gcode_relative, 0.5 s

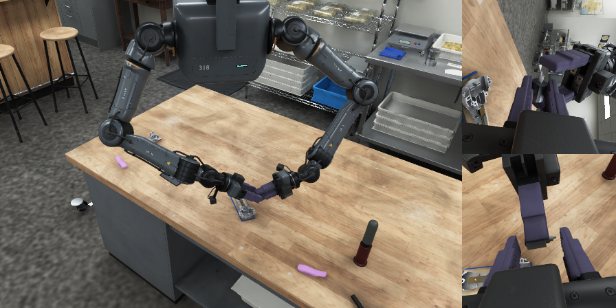R 320 81 148, -3 84 -54, 98 15 17, 54. L 317 101 140, 19 -95 -23, -13 -26 96, 20. Base. Camera 1303 -188 1077, -79 14 -59, 16 99 2

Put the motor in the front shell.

T1 G91 G1 X1.5 Y5.8 Z-5.3 A1.7 B-0.1 C0.5 S54.0
T2 G91 G1 X0.0 Y0.0 Z0.0 A0.0 B0.0 C0.0 S16.5
